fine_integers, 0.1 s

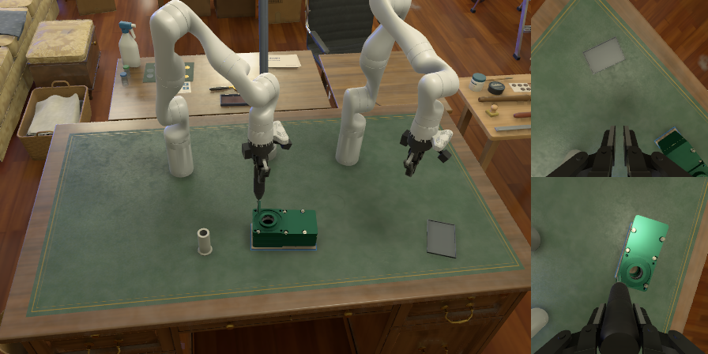R 376 -65 269, 0 0 -100, 98 18 0, 36. L 426 405 291, 0 0 -100, 71 -71 0, 10. Camera 1457 -208 1349, -70 10 -71, 12 99 2
37589,-6458,26947,-20104,-24125,13,3558,42613,40479,29078,28996,12022,64,1000

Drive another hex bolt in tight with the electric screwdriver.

37608,-6551,26634,-20190,-24043,2,0,42614,40482,29075,28994,12023,64,1000
